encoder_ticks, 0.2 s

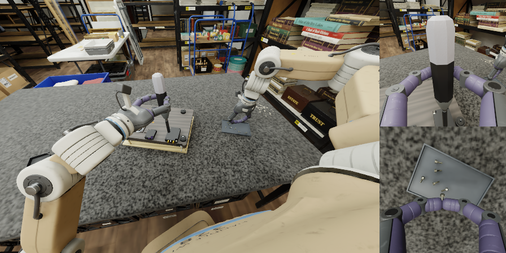R joints 115 68 -116 104 -78 -1 -127, 386 -473 815, 13 -6 -99, -31 -95 1, 0, tips 0 -8 130, 0 6 130. L joints 39 -9 -34 113 -39 -54 136, 447 -131 1034, 59 -80 -13, -80 -60 5, 25, tips 0 21 145, 0 -21 146. Torso joints 390. Base. Head -29 46. Camera 103 -43 1260, 61 -34 -72, -49 -87 0
3362,2816,729,3229,1156,2040,601,0,0,-8,130,0,6,130,2492,1947,1660,3331,1606,1436,3601,25,0,21,145,0,-21,146,390,0,0,2048,1714,2567

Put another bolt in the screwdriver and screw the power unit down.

3399,2778,711,3275,1171,2033,638,0,0,-5,129,0,3,128,2538,1958,1751,3289,1481,1455,3706,10,0,-8,130,0,23,119,387,0,0,2048,1714,2567
